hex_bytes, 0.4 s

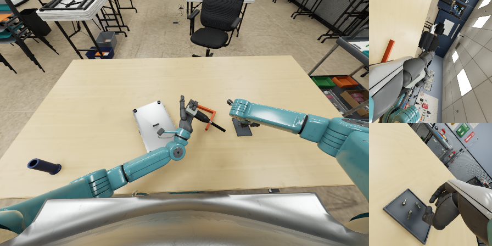R 334 579 344, 9 100 1, 98 -9 15, 4, tips 18 34 106, 18 61 108, 7 43 74. L 50 378 352, 47 -80 39, -10 -48 -87, 0, tips 66 -94 80, 22 -43 78, 5 -41 76. Base. Head -1 58. Camera 1368, 0 85 53, 100 0 0

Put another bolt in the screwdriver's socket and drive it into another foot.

86D7F388281C805802F5E800800800800800800800800800800800800800800800FFF800800800800800800800800800800800800800800
